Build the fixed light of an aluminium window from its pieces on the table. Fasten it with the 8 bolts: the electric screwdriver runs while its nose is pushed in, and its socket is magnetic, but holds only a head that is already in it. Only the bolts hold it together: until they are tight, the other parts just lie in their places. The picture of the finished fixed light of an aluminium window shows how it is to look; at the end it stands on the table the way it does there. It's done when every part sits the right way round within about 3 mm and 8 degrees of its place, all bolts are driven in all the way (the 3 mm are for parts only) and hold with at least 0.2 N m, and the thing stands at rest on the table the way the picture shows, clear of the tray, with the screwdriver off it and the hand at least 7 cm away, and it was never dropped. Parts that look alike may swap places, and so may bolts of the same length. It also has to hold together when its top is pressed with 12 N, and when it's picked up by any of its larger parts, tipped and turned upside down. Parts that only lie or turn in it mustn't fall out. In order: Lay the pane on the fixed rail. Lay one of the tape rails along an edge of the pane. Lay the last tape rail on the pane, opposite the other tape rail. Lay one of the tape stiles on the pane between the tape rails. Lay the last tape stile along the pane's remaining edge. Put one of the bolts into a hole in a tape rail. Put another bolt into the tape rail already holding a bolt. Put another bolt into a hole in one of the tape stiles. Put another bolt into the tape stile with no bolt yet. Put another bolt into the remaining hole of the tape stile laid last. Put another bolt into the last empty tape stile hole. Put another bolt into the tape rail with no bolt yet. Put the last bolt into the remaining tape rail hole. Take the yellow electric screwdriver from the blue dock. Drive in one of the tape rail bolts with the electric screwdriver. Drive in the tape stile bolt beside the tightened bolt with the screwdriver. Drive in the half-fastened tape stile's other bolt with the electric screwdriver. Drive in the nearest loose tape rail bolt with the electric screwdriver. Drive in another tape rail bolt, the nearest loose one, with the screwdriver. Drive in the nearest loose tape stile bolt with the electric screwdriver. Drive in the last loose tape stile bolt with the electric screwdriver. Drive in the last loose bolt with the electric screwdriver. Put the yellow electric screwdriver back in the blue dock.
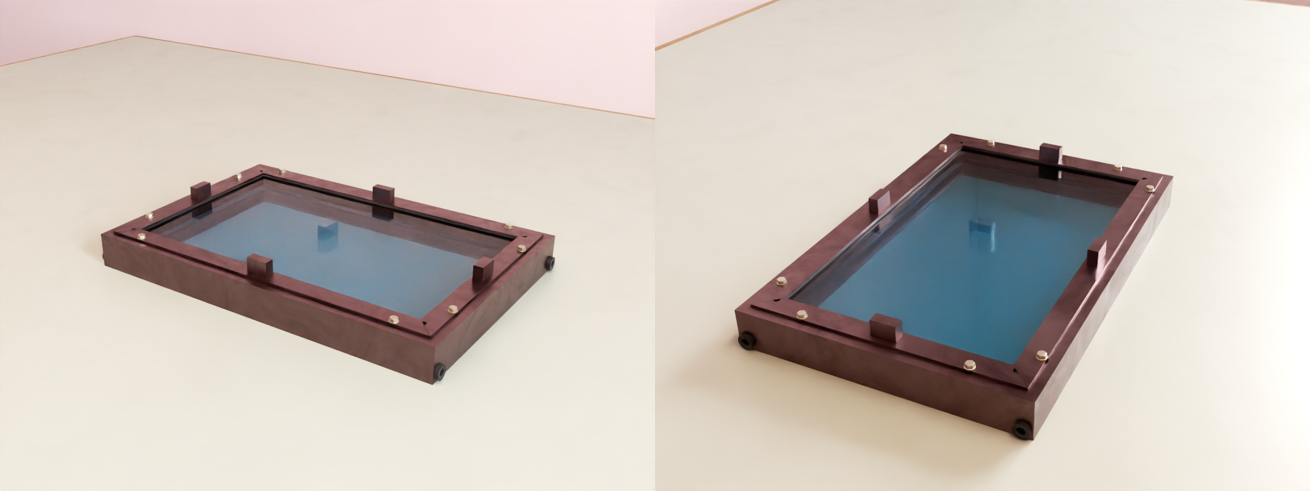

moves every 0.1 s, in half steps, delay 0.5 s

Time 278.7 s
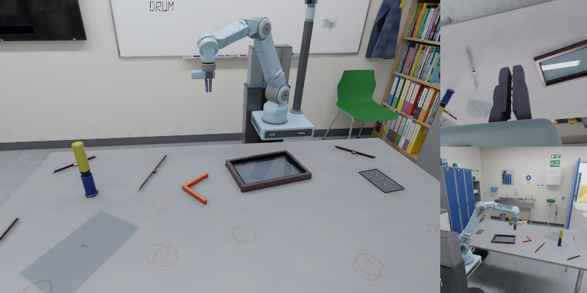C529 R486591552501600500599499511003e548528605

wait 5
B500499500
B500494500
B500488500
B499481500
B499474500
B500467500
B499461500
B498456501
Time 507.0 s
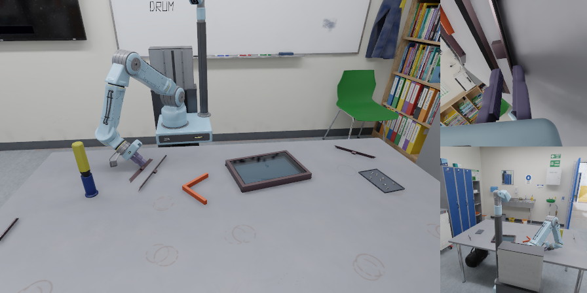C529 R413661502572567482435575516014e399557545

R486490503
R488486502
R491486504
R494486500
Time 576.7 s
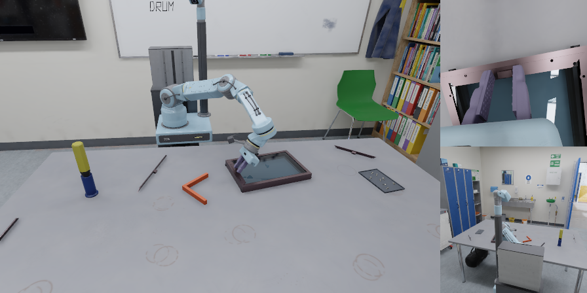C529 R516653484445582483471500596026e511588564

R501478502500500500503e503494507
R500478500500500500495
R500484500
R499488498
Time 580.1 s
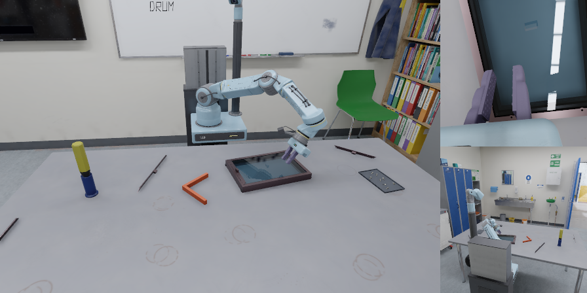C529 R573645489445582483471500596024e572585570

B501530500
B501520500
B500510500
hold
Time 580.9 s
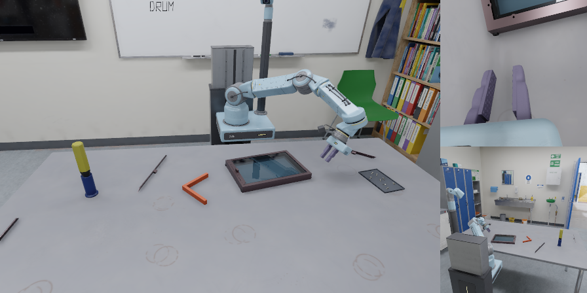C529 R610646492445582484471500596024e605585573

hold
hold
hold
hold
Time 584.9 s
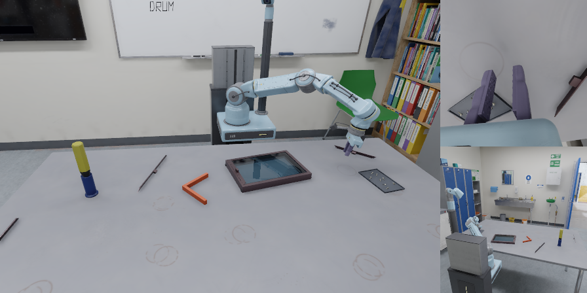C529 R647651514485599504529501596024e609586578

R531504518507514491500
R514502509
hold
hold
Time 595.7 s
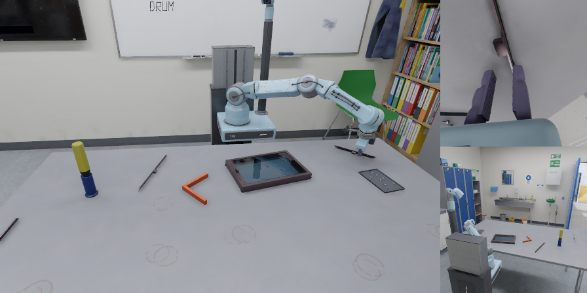C529 R670660528513598517559479578024e612594580

hold
hold
hold
hold
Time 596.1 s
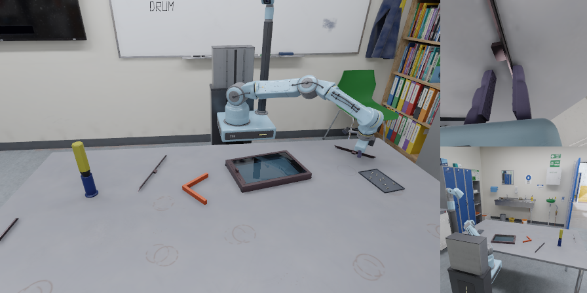C529 R670662528513598517559479578024e613594580

hold
hold
hold
hold
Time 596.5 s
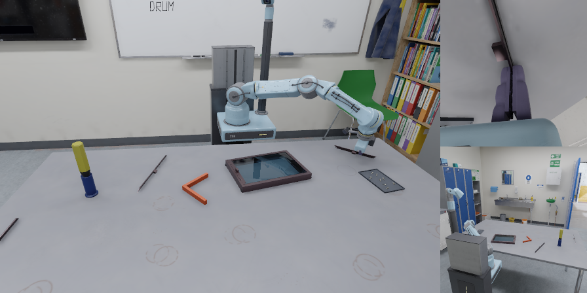C529 R670662528513598517559479578001e613594580

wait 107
R500492500
R495484498496500501500
R481480490490500506500
R465484481482500514500
R444492466472500522500
R428496457464500529500e516484547
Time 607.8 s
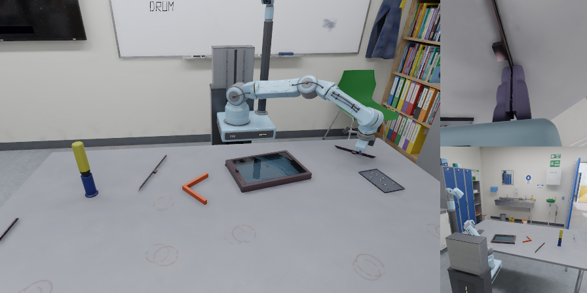C529 R670661528513598517559479578000e612594580

R417502453459500533500
R414506454455500534500
R411504453455500534500
R414500454455500534500e528528556
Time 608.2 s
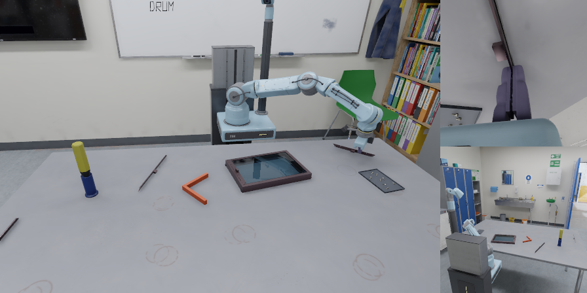C529 R663658524503600504561495579000e613588586

R414502454455500534500
R416504455457500532500
R427508462463500527500
R444512472472500522500
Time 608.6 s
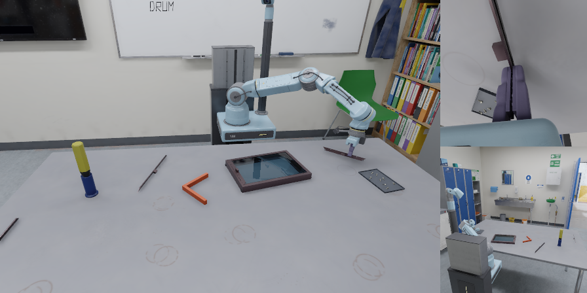C529 R647658515483596477558529576000e618588597

R467514483482500515500
R484514491490500508500
R495508498
hold
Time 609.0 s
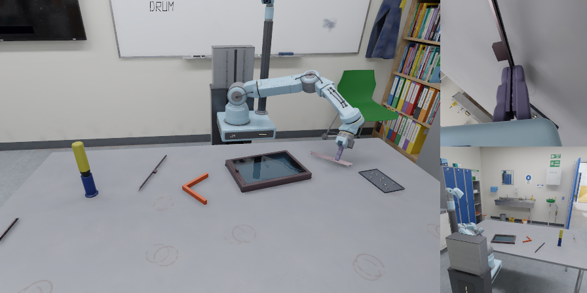C529 R628659505462577449547564561000e623598606

hold
hold
hold
hold
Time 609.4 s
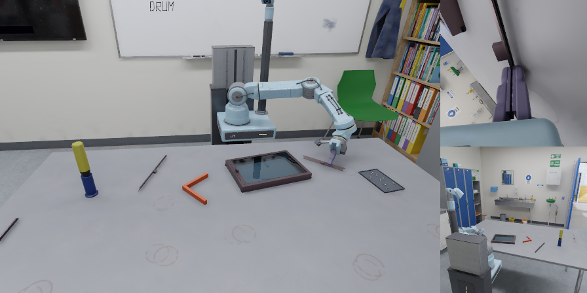C529 R622661502455567441541574553000e625604608

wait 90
R499504498500500500514
R499504498500500500508
hold
hold
hold
R501504502
R505502507
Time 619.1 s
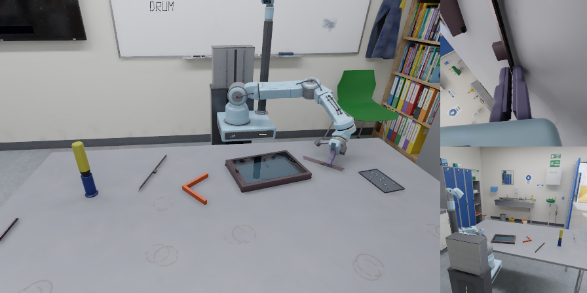C529 R622661502455567441541574553018e625604608

R510502513
R513498516e503506514
R512492515
R509486512
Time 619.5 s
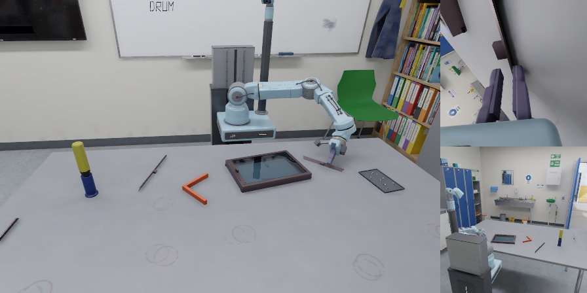C529 R622661502455567441541574553014e625604608

R507484506
R507488506
R504488505
R501484502503498501514
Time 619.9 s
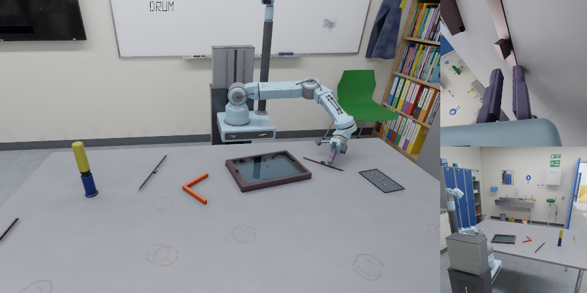C529 R624661505455567441541574553014e625605611

R497478499511488506500
R495472498520478514500
R494472500526470518500
R494474502531464520500
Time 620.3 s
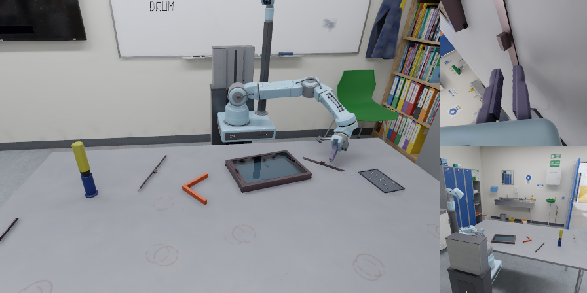C529 R626658507455567441541574553014e625603612

R490474502535458523500
R486478501537456522500
R481484501536456520500
R479490502533454519500e470444473
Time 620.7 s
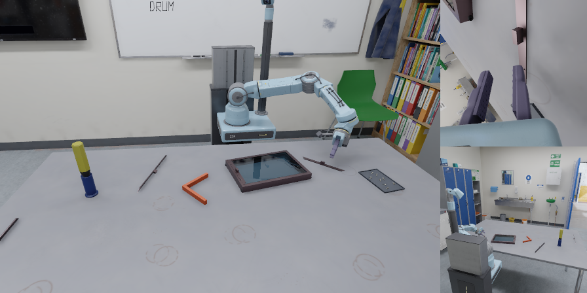C529 R625652507458571443525569568028e623593610

R477498501533452517500
R473506502533452517500
R475514501533452517500
R484520502529452514500
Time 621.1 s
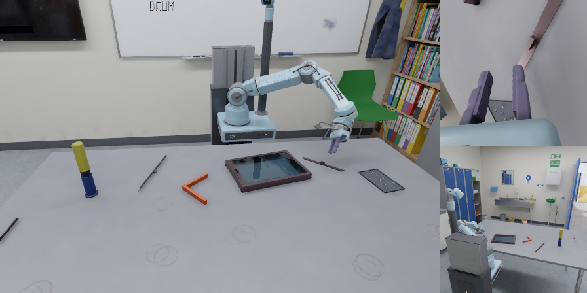C529 R622648507463579451490549586028e616578604

R490526502528452513500
R492528501528452513500
R494524500521460509500
R496514501515472505500
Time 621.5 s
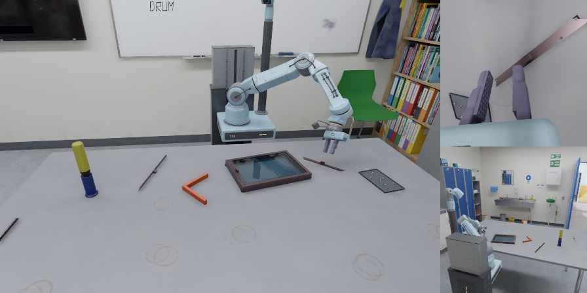C529 R617649507468585458452524585028e609568597

R498506501508486503500
hold
R500502500
Re504502505
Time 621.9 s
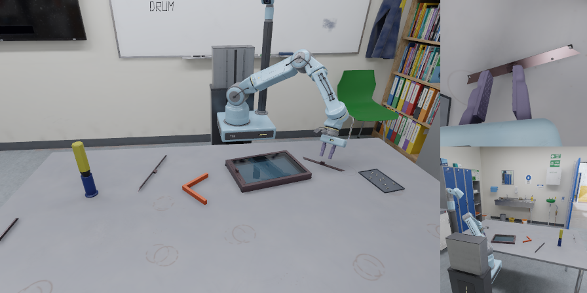C529 R615655508474590466423502564028e602564588

hold
hold
hold
hold
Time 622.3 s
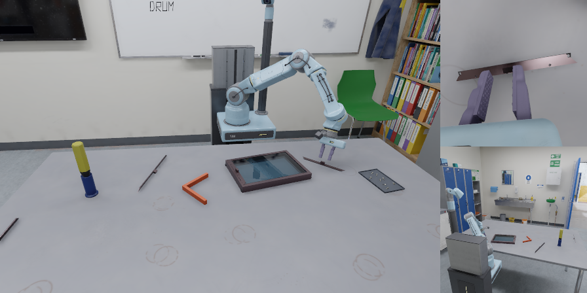C529 R614655508474591467421500561028e601563587

hold
hold
hold
hold
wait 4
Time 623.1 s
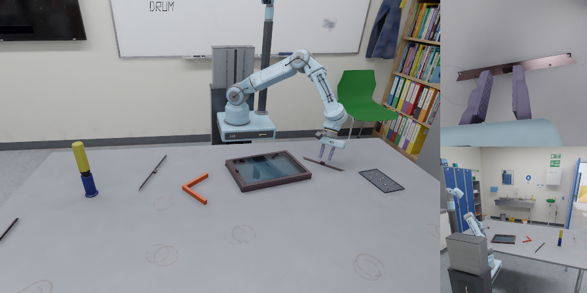C529 R614655508474591467421500561028e602563587

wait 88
R500504500
R501512502
R501520502
R501524502
R500522500
R500518500
R500510500
hold
R500500500500502500472
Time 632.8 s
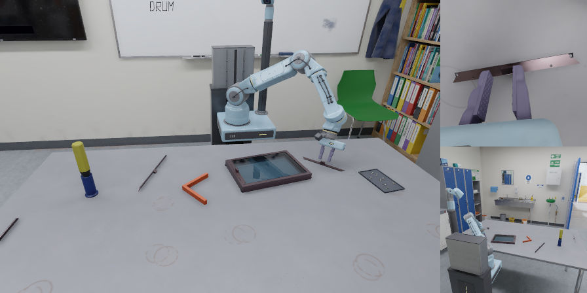C529 R614659508474591467421500561028e603565587

hold
hold
hold
hold
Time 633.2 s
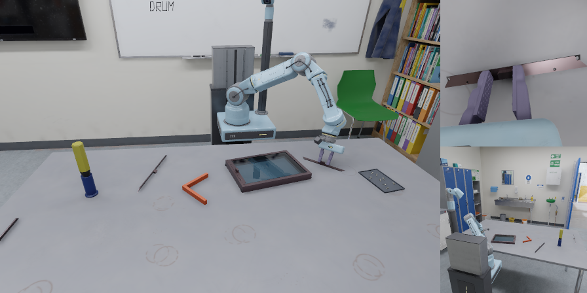C529 R614662508474591467421500561028e603567586

hold
hold
hold
hold
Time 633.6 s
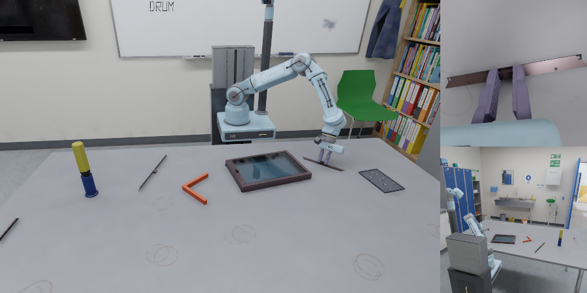C529 R614662508474591467421500562017e603567586

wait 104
R500498500
R500490500
R497478499500502500500
R489460500500510500500
R480448497500520500500
R464446497500528500500e490480508
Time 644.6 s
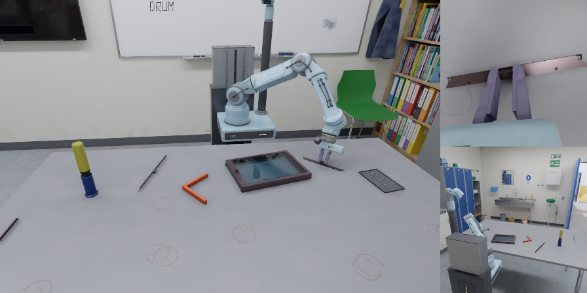C529 R614662508474591467421500562017e603567586

R450454498501534502500
R435462498501540502500
R423474496500544500500
R422496494500542500500
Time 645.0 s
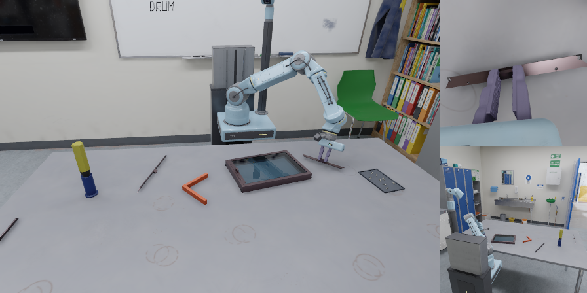C529 R612653508472591469426500568017e601563587

R433514494500538500500
R453522495499528503500
R471520496501518502500
R489512498500508500500
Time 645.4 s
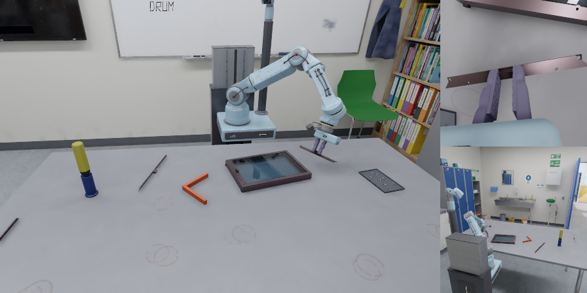C529 R601646507465591477445500584017e598559587

hold
R501500502
R501500502500500500500
hold
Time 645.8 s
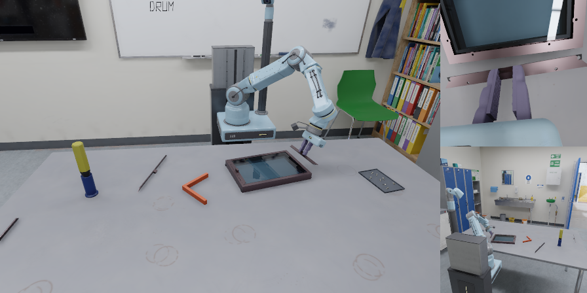C529 R588648506459590486468500595017e597561582

hold
hold
hold
hold
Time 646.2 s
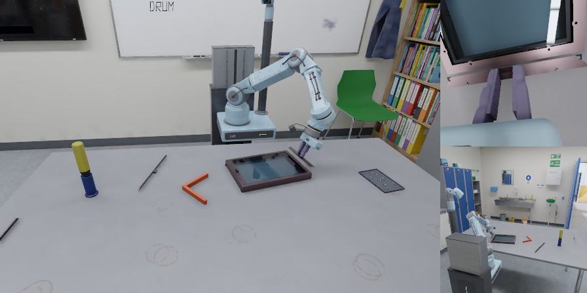C529 R587649506460591487470500595017e597562582

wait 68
R495502498e504506500
R487508494
R480514493
R476516492
R481514495
R490512497
R497510499
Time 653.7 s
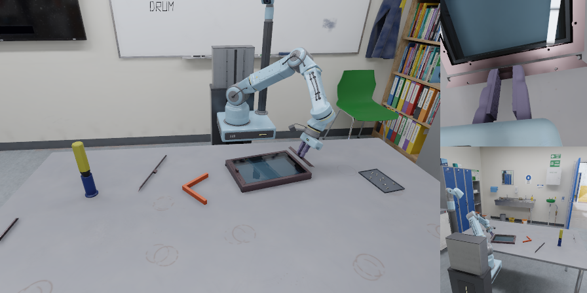C529 R586650505459591487470500595017e597562582

R499508498
hold
R500502500
hold
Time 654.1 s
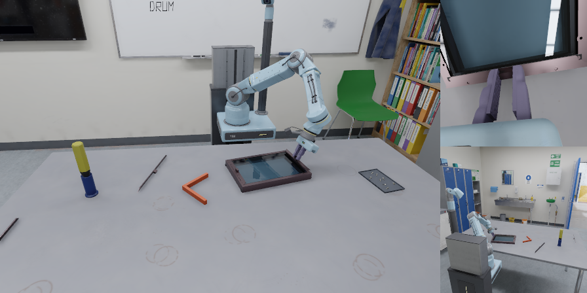C529 R582653504460591487470500595017e596563579

R500502500
R500502500
hold
hold
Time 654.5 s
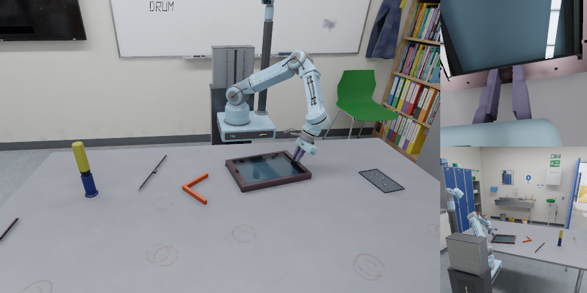C529 R582655504459591487470500595017e597564579

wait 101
R502500499
R501502497
R501502497
R502500499
R503502503
R502502506
R500502504
R500502504
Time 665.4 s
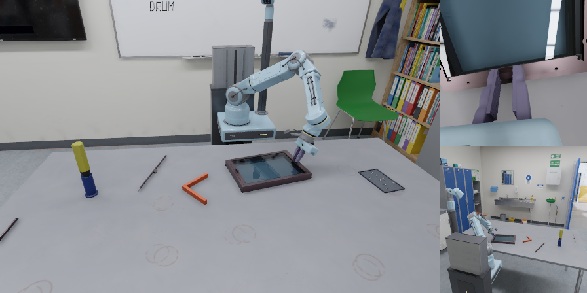C529 R582655504459591487470500595017e597564579

R497502503
R496502501
R496502500
R495500498
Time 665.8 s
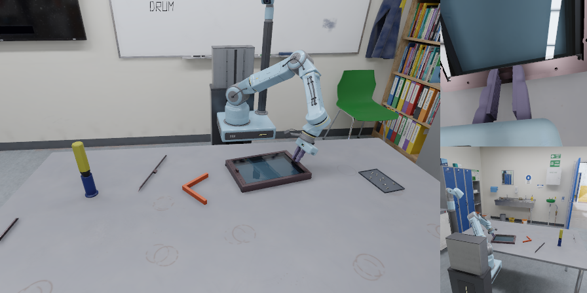C529 R582655504459590487470500595017e597564579

R497500497
R499502496
R500502496
R501502497
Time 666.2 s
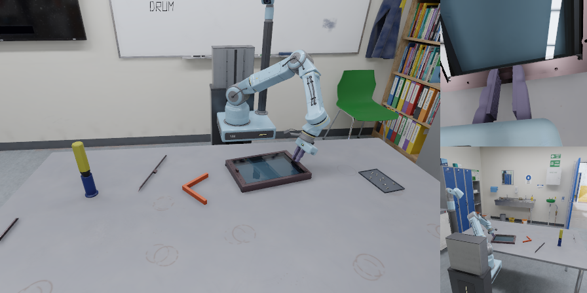C529 R582655504460591487470500595017e597564579

R500500500
R499500503
hold
hold
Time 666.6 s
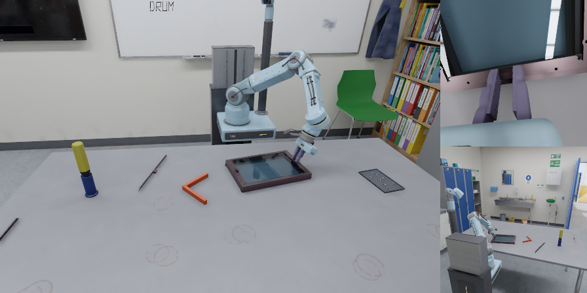C529 R582655504460591487470500595017e596564578

hold
hold
hold
hold
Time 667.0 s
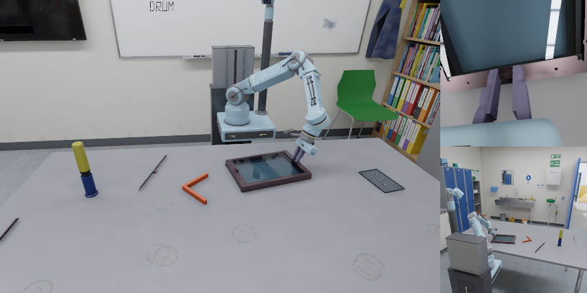C529 R582655504460591487470500595017e596564579

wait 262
R501500502500502500514
R501500502500502500509
R500502500500500500500
R500502500
hold
hold
hold
hold
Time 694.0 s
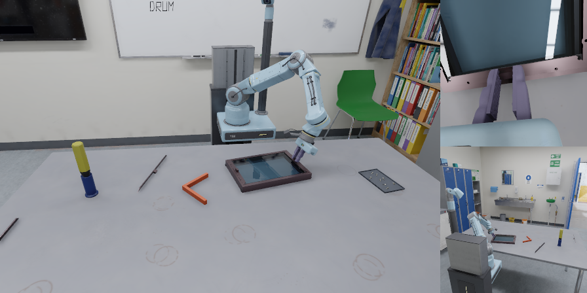C529 R582655504459591487471500596017e596564579

hold
R499496503
R499494503
R499490503
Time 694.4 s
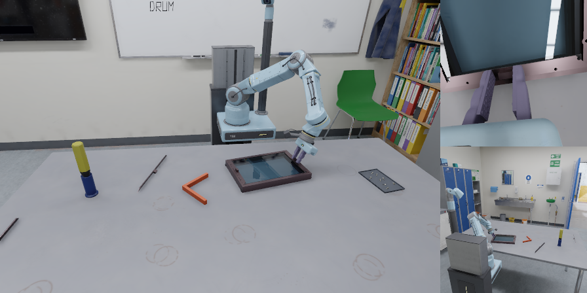C529 R582655504459591487470500596026e597564579

R498488501
R498488501
R497490499
R494488500500498500500
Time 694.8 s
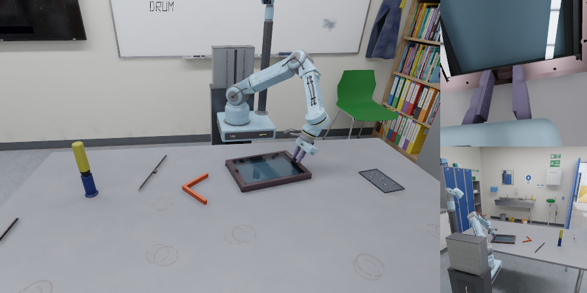C529 R582654504460591487470500596026e596563579

R480482499500496500503
R456476498498490501500
R433474498498486501500e471462507
R416474498498482501495
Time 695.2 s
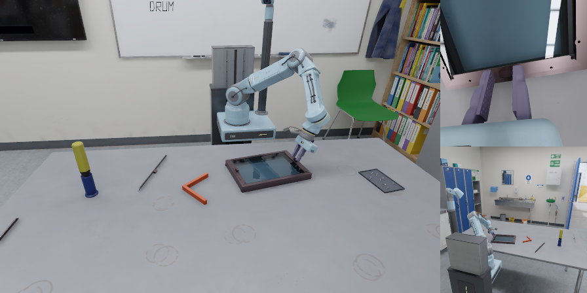C529 R582651505460591487470500595026e596562580

R406478496497480503500
R403486495497478503500
R403492495497478503500
R400492496497480503500e450472487
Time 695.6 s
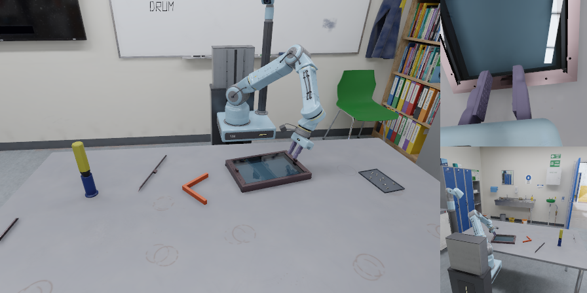C529 R570646504460590483462501593029e591556581

R398494497498480505500
R400496496498480505500
R400500496498480505500
R402502495496478506500
